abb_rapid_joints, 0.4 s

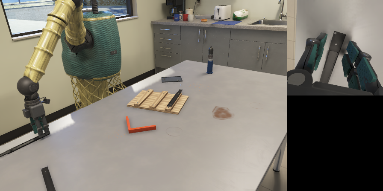R joints 131 21 -51 100 42 -41 9, 504 -771 792, 0 0 -100, 100 -4 0, 43. Torso joints 524. Base. Camera 1506 -1123 1374, -61 67 -42, 75 65 -6
MoveAbsJ [131.0,21.3,-51.5,99.7,41.9,-41.0,8.6], vmax, fine, tool0;
g_MoveTo 43.5;
Set_torso [523.7];
Set_base [0.0,0.0,0.0];

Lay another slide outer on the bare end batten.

MoveAbsJ [130.5,21.9,-50.8,99.6,42.2,-40.1,8.4], vmax, fine, tool0;
